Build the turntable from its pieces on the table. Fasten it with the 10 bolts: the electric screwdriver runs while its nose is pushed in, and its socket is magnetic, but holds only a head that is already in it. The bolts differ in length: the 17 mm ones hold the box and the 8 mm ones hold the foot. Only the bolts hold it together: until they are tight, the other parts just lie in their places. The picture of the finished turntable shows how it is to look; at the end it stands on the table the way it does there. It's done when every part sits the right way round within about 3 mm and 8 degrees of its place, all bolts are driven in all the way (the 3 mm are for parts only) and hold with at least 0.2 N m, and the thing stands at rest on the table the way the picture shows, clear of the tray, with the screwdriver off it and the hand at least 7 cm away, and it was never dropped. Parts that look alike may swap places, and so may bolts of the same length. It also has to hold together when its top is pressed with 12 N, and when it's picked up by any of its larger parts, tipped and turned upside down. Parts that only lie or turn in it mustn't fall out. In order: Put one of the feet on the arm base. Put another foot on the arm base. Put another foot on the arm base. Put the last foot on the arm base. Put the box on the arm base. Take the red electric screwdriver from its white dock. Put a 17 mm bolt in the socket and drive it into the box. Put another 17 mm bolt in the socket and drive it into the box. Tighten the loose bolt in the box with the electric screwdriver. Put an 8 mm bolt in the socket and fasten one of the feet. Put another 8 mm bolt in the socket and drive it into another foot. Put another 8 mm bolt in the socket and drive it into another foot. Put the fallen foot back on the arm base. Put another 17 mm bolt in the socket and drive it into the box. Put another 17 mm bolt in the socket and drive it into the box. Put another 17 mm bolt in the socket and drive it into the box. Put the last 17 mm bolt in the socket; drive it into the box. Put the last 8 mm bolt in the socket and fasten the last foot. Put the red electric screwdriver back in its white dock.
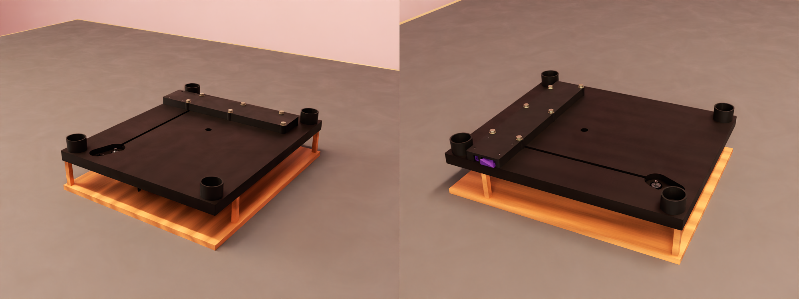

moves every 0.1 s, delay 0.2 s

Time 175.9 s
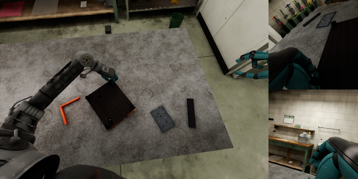C569 R607598310442571541491444583033t515523624i524570625m506571625r490540566e614610191 L462670330500600500401500515014t515470624i524441625m506440625r490457556e384624267

Lt499502500i500499500m500498500
L500500500t499503500i500497500m500496500
Lt500506500i500491500m500492500r500501501
Lt500507500i500489500m500491500r500502505
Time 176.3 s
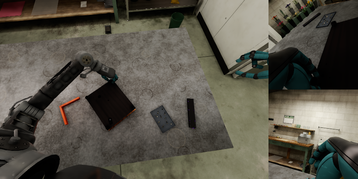C569 R607598310442571541491444583033t515523624i524570625m506571625r490540566e614610191 L462670330500600500401500515018t515472624i524440625m506439625r490457556e384624267

Lt500503500i500493500m500494500r500503506
Lr500502506
L500497500r500501505
L501488500r500500504
